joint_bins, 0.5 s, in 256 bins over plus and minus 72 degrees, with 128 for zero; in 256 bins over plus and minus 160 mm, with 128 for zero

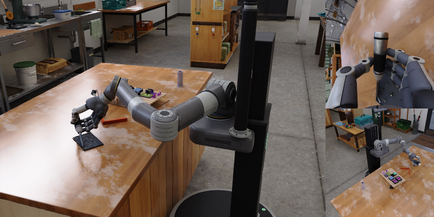R joints -76 93 -95 119 107 90 56, 699 204 67, 70 27 -67, -36 -67 -65, 28, tips 0 -27 176, 30 24 178, 0 24 177, -30 24 177. Torso joints 600. Base. Camera -206 1396 751, 34 -86 -39, -93 -36 -2

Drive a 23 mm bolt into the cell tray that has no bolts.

129 131 133 132 142 134 118 21 128 128 128 128 128 128 128 128 128 128 128 128 130 128 128 128
